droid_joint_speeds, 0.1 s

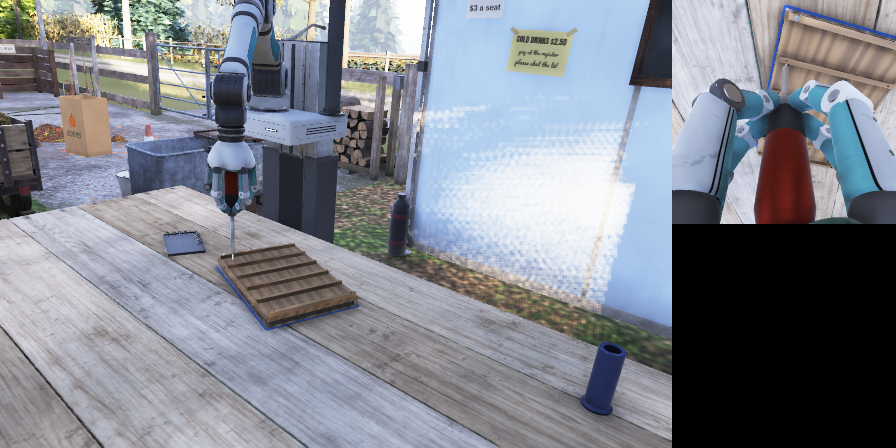R joints -41 48 77 -1 55 -79, 553 424 941, 2 0 -100, -51 86 -1, 21, tips 0 -19 145, 19 -6 145, 11 15 145, -10 14 145, -16 -6 146. Torso joints 716. Base. Camera 1209 1268 1293, -73 -59 -34, -65 76 5

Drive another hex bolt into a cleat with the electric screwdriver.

[0.01, 0.02, -0.01, 0.00, -0.01, -0.01, 0.96, 0.000, 0.000, 0.000, 0.000, 0.000, 0.000, 0.000, 0.000, 0.000, 0.000, 0.000, 0.000, 0.000, 0.000, 0.000, 0.000, 0.000, 0.000, 0.00]
